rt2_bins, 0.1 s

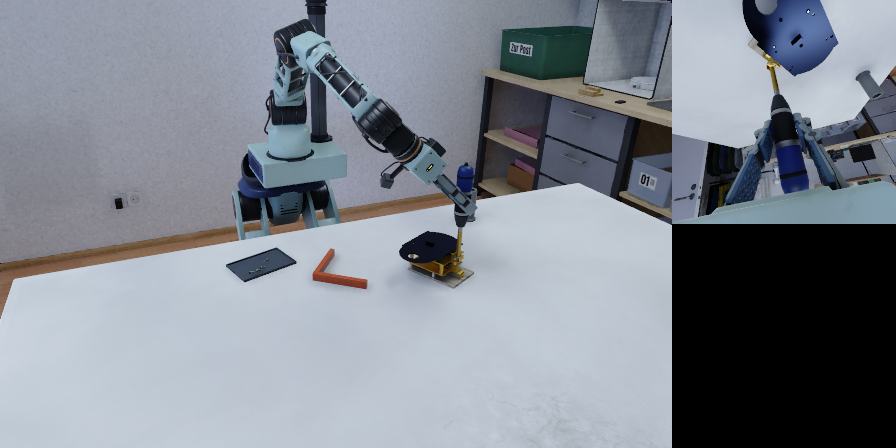R 662 214 198, 7 71 -70, -100 8 -1, 34. Base. Camera 1581 -430 663, -85 32 -43, 35 93 -1

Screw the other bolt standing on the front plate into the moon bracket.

0 128 127 129 128 130 128 217 128 128 128
